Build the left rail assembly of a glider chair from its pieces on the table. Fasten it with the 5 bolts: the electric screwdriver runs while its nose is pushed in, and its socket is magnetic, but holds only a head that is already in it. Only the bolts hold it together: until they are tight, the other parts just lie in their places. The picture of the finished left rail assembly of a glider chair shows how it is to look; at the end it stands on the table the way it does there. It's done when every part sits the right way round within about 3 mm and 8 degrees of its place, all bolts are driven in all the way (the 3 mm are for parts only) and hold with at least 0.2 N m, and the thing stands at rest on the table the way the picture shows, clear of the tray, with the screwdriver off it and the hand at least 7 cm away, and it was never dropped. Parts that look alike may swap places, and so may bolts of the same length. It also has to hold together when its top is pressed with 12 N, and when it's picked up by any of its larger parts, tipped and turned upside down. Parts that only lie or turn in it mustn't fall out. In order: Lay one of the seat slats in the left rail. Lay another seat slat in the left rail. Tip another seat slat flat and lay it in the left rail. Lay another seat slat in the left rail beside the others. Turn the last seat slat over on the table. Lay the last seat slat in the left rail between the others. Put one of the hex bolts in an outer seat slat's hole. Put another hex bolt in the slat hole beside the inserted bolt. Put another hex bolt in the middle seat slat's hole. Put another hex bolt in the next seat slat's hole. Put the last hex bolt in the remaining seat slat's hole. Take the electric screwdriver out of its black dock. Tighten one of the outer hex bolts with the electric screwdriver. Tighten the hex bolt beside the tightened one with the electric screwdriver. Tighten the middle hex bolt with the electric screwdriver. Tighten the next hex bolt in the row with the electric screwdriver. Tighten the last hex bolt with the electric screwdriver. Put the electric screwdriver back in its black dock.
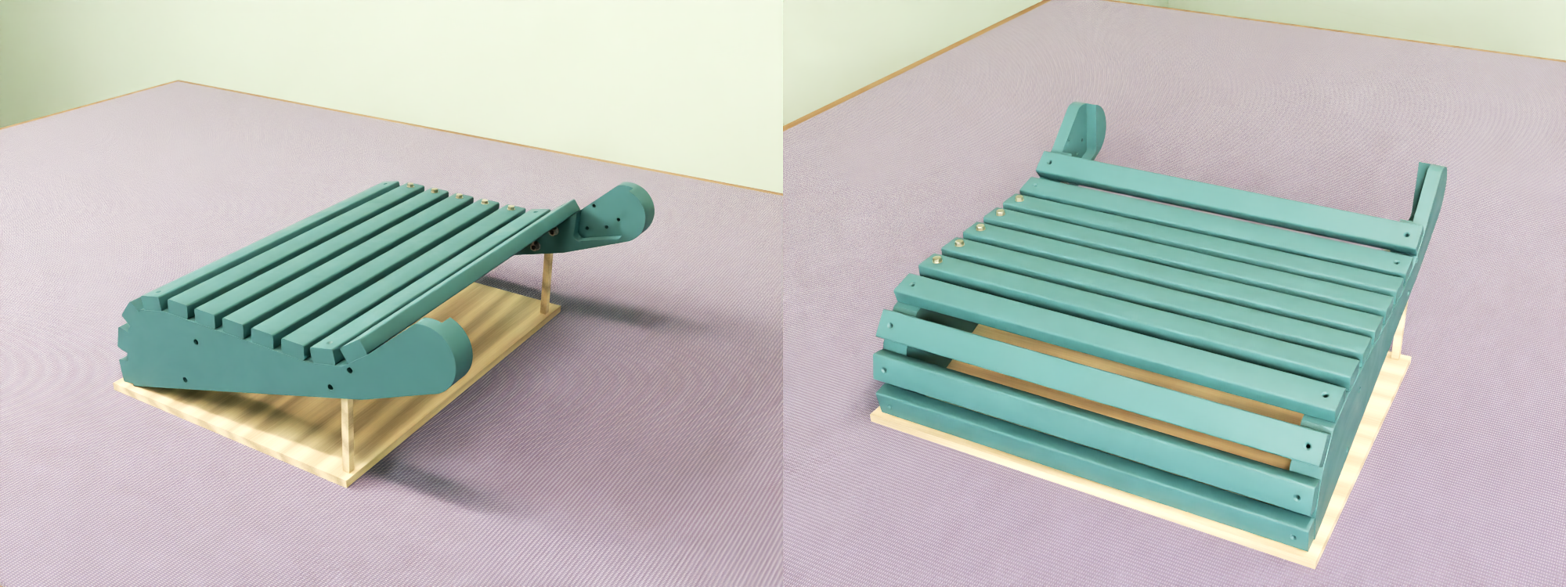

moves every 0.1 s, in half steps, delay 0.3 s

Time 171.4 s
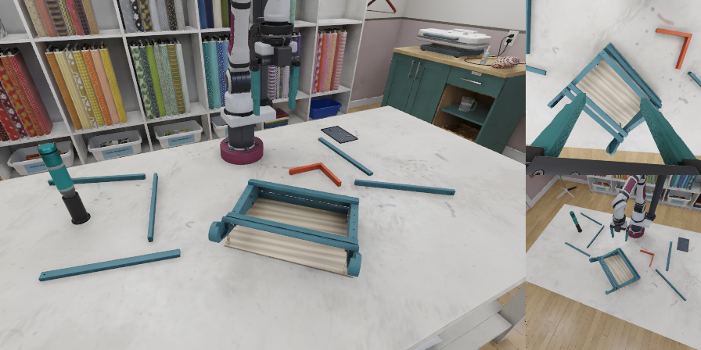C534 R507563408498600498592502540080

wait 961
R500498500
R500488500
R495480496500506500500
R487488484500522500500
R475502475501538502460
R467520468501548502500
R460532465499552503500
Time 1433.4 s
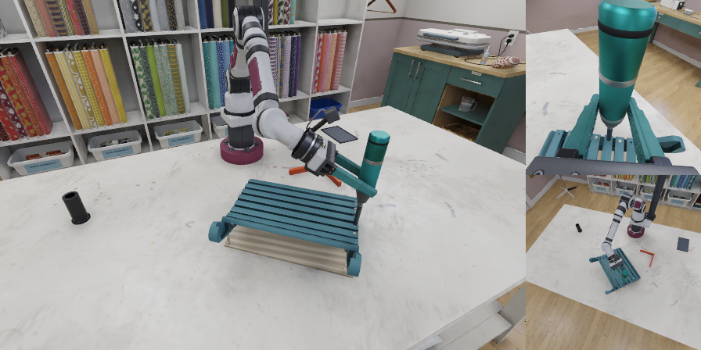C534 R558588368586547481477503403038

hold
hold
hold
hold
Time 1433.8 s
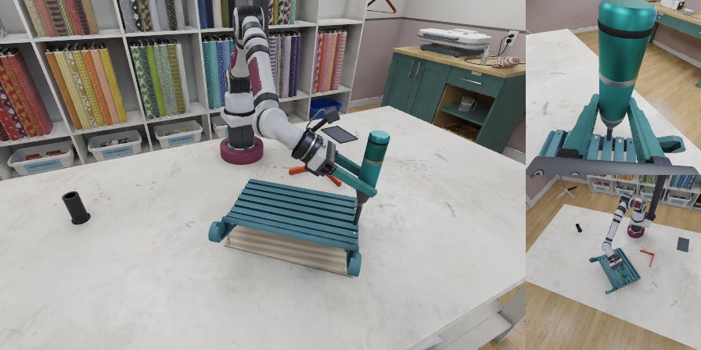C534 R558588368586547481477503403038

hold
hold
hold
hold
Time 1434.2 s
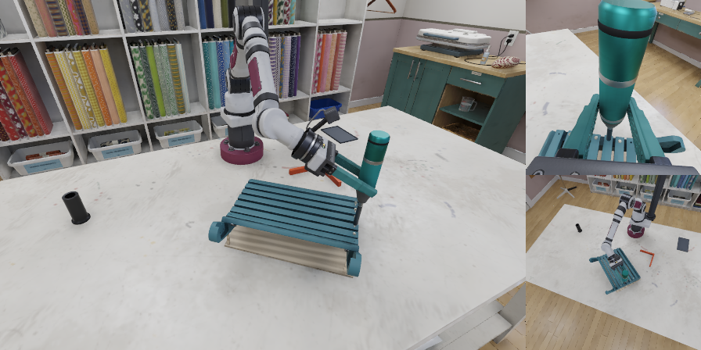C534 R558588368586547481477503403038

hold
hold
hold
hold
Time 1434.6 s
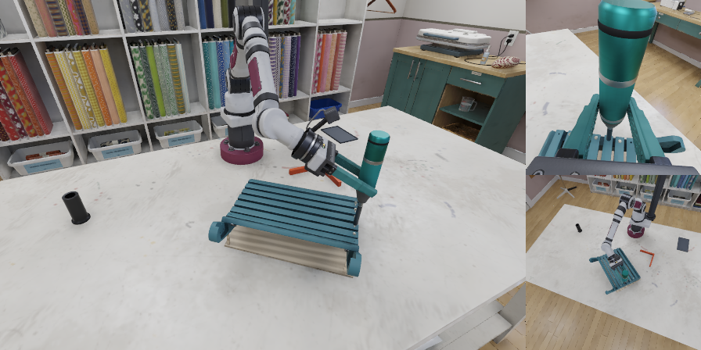C534 R558588368586547481477503403038

hold
hold
hold
hold
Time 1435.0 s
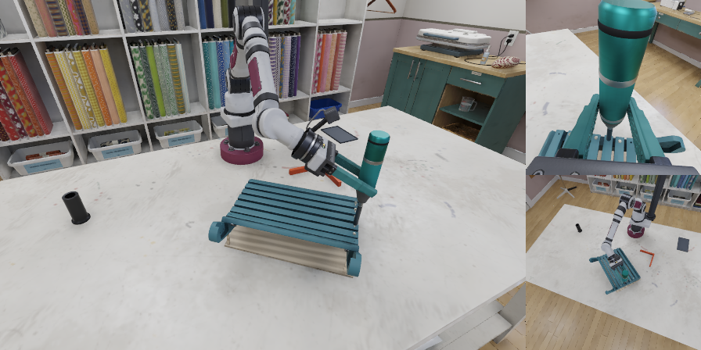C534 R558588368586547481477503403038

hold
hold
hold
hold
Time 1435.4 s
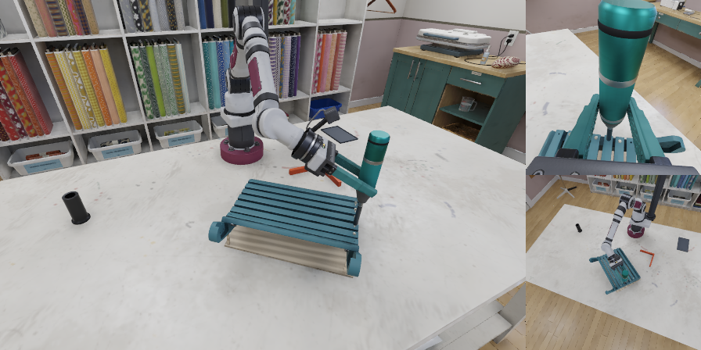C534 R558588368586547481477503403038

hold
hold
hold
hold
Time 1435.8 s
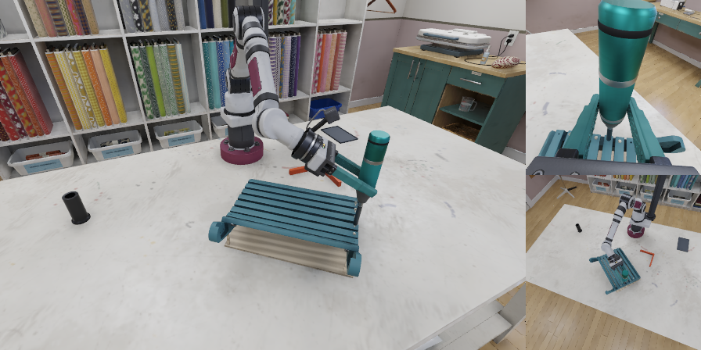C534 R558588368586547481477503403038

hold
hold
hold
hold
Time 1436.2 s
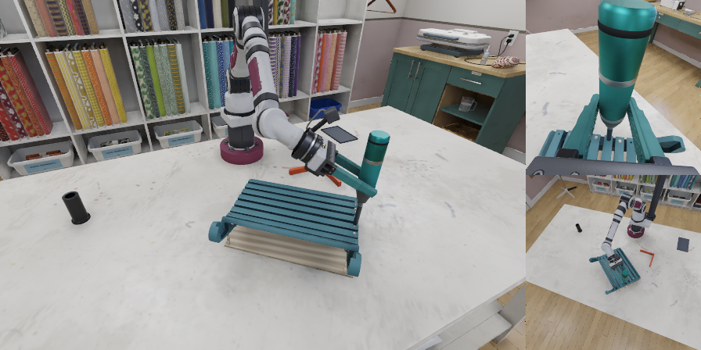C534 R558588368586547481477503403038

hold
hold
hold
hold
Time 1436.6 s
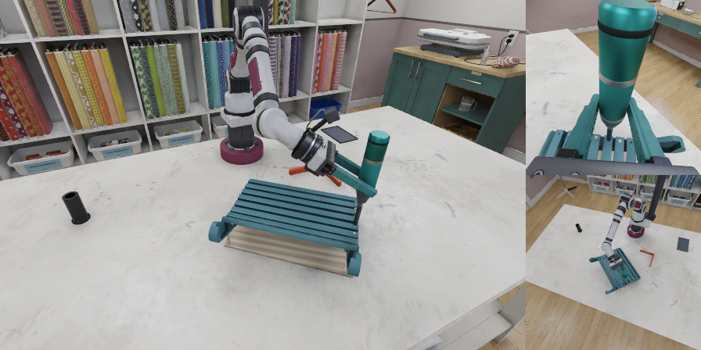C534 R558588368586547481477503403038

hold
hold
hold
hold
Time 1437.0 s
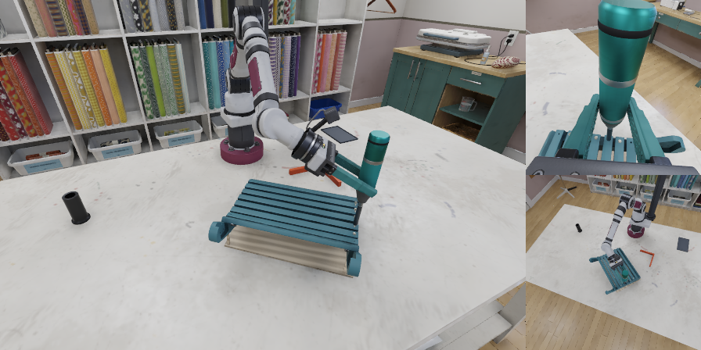C534 R558588368586547481477503403038

hold
hold
hold
hold
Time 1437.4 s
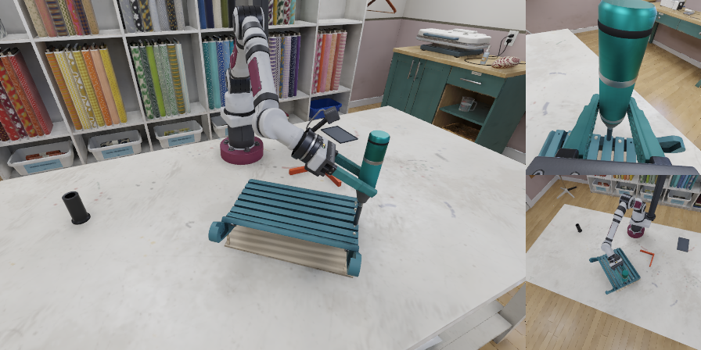C534 R558588368586547481477503403038

hold
hold
hold
hold
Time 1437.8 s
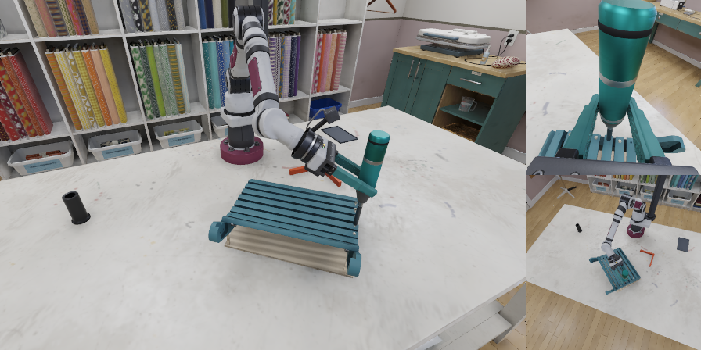C534 R558588368586547481477503403038

hold
hold
hold
hold
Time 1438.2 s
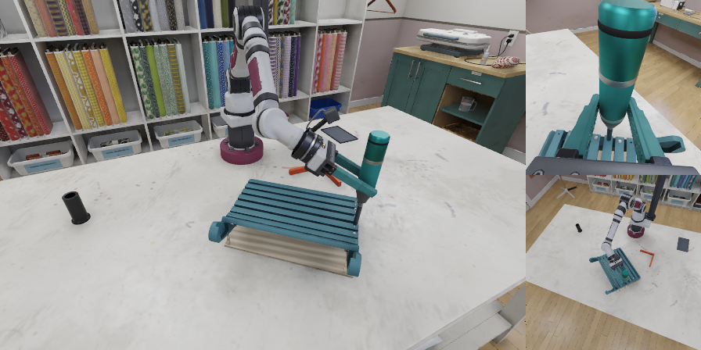C534 R558588368586547481477503403038

hold
hold
hold
hold
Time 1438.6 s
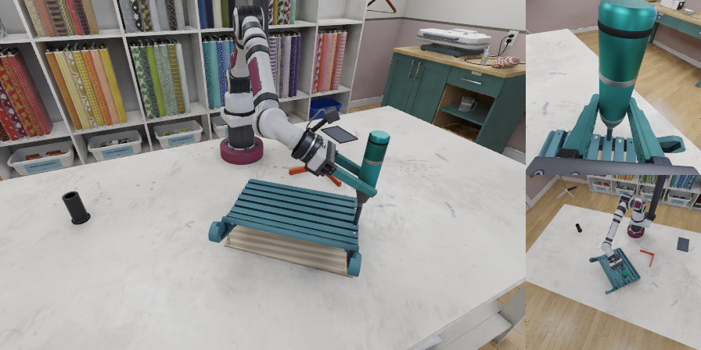C534 R558588368586547481477503403038

hold
hold
hold
hold
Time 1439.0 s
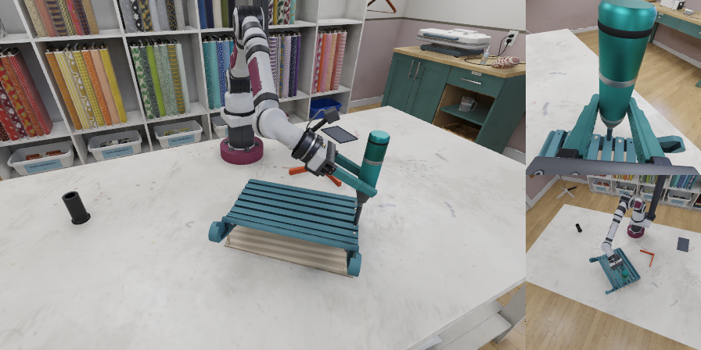C534 R558588368586547481477503403038

hold
hold
hold
hold
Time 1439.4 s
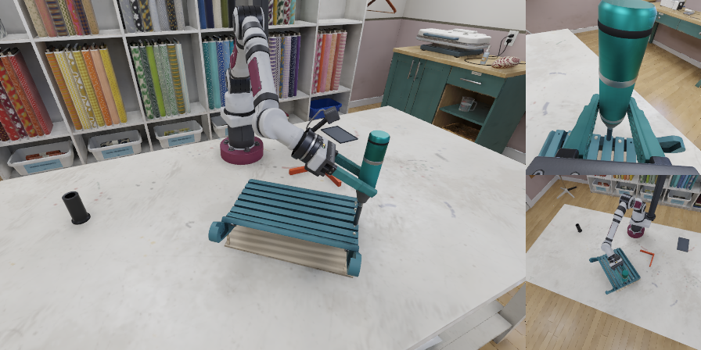C534 R558588368586547481477503403038

hold
hold
hold
hold
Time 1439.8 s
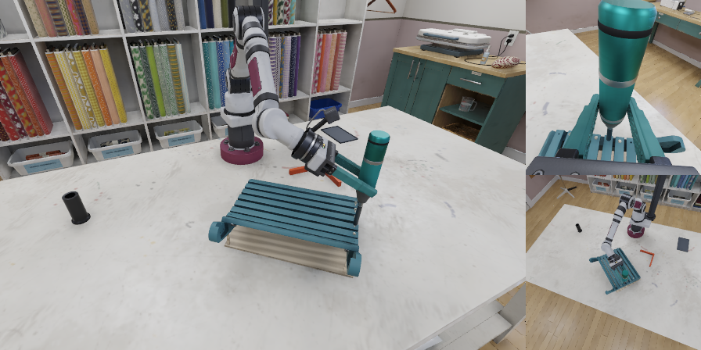C534 R558588368586547481477503403038

hold
hold
hold
hold
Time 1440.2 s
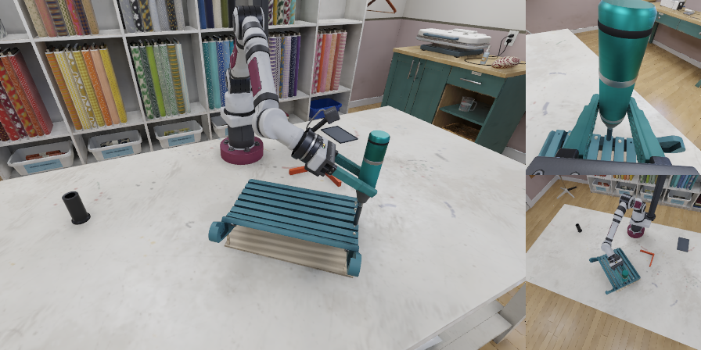C534 R558588368586547481477503403038

hold
hold
hold
hold
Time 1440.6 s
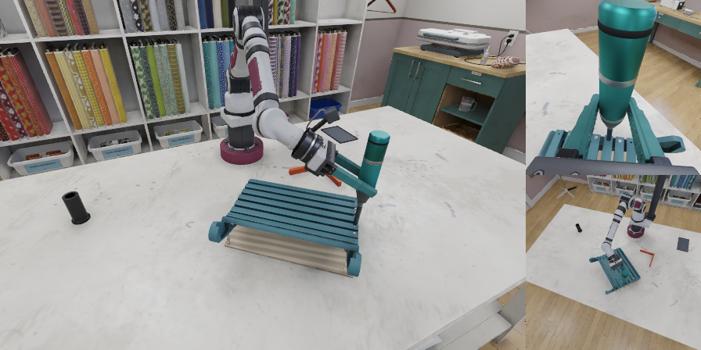C534 R558588368586547481477503403038

hold
hold
hold
hold
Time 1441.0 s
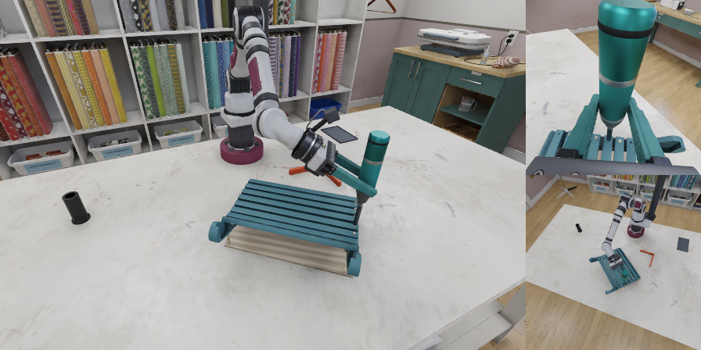C534 R558588368586547481477503403038

hold
hold
hold
hold
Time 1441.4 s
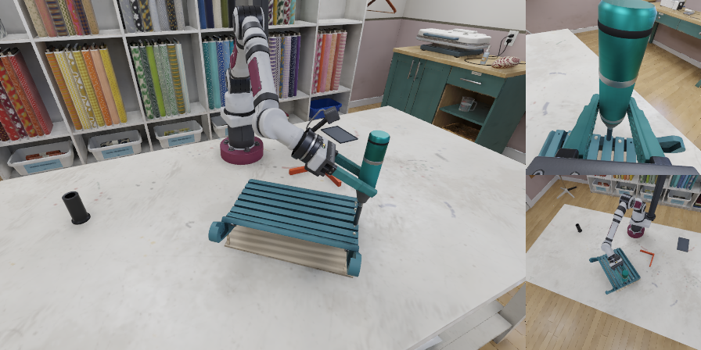C534 R558588368586547481477503403038

hold
hold
hold
hold
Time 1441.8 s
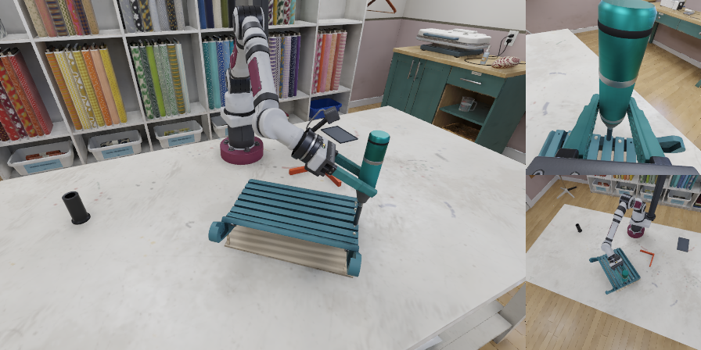C534 R558588368586547481477503403038

hold
hold
hold
hold
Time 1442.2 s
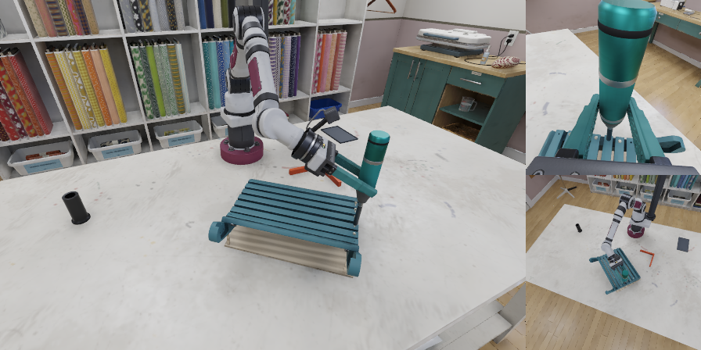C534 R558588368586547481477503403038

hold
hold
hold
hold
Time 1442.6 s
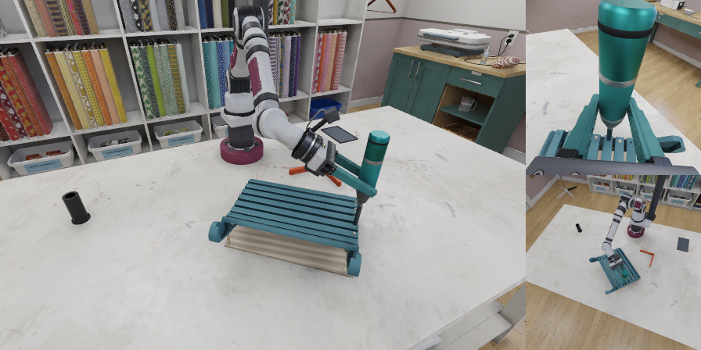C534 R558588368586547481477503403038

hold
hold
hold
hold
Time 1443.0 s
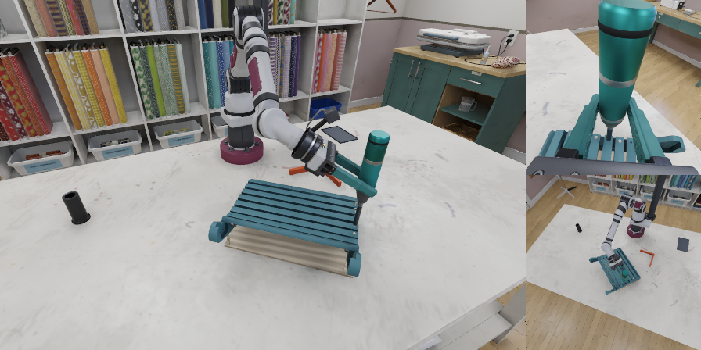C534 R558588368586547481477503403038

hold
hold
R501500502
hold
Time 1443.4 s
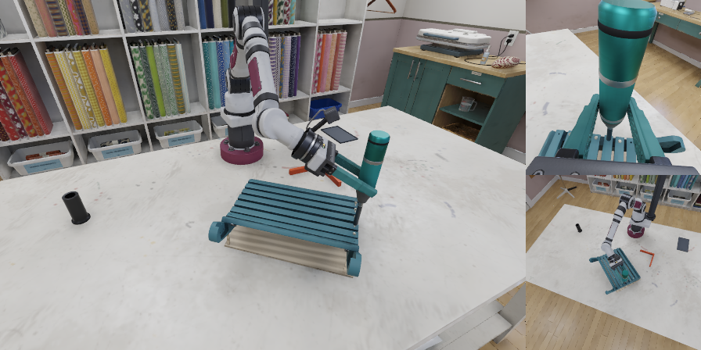C534 R558588368586547481477503403038

R501500502
hold
hold
hold
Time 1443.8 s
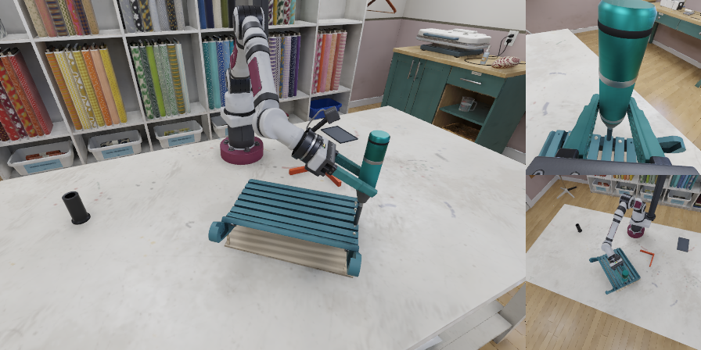C534 R559588368586547481477503403038

hold
hold
hold
hold
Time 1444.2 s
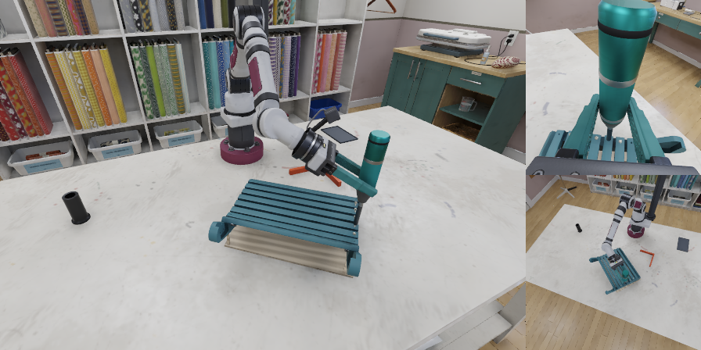C534 R559588368586547481477503403038

hold
hold
hold
hold
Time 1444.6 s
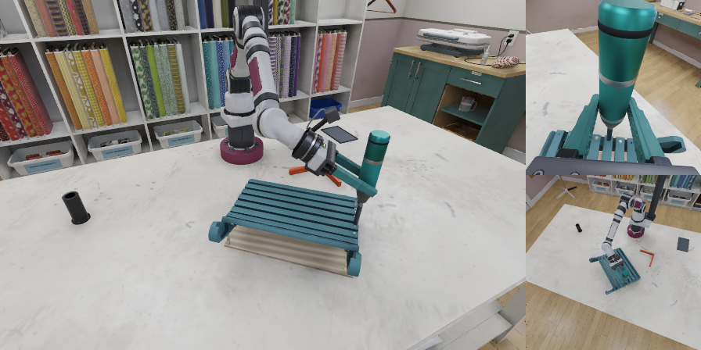C534 R559588368586547481477503403038

hold
hold
hold
hold
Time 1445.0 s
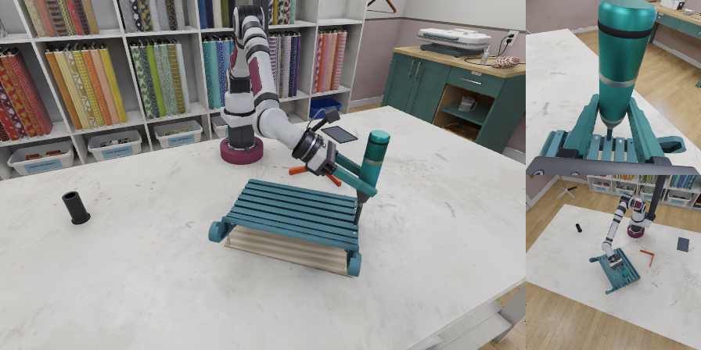C534 R559588368586547481477503403038

hold
hold
hold
hold
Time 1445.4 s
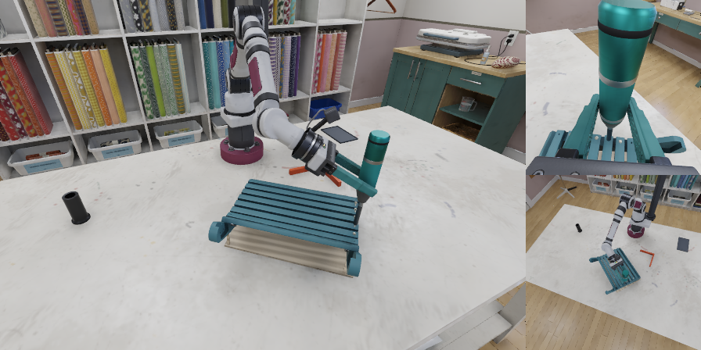C534 R559588368586547481477503403038

hold
hold
hold
hold
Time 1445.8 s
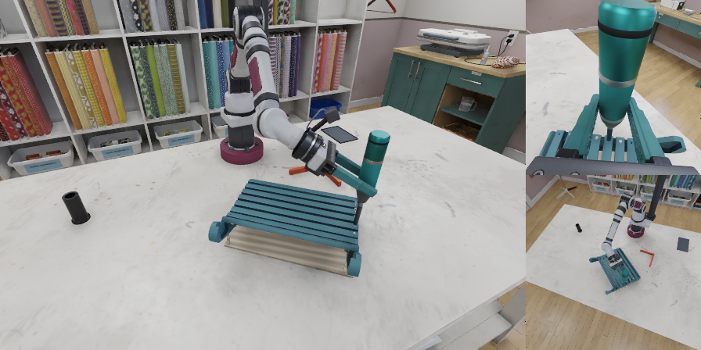C534 R559588368586547481477503403038

hold
hold
hold
hold
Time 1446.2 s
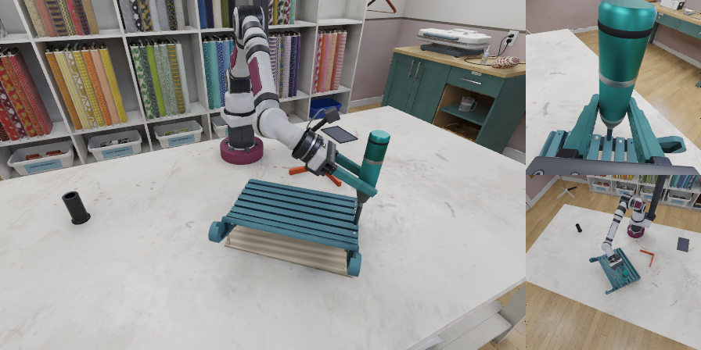C534 R559588368586547481477503403038

hold
hold
hold
hold
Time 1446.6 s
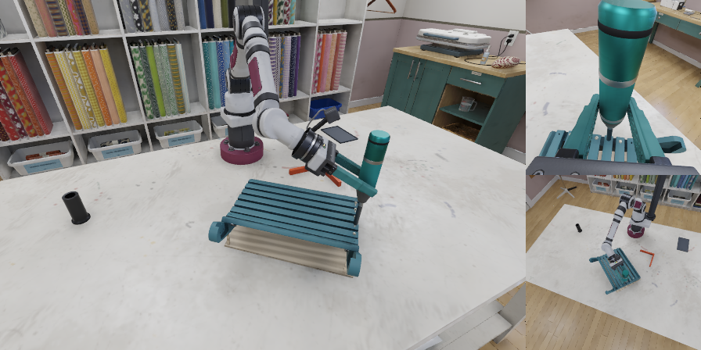C534 R559588368586547481477503403038

hold
hold
hold
hold
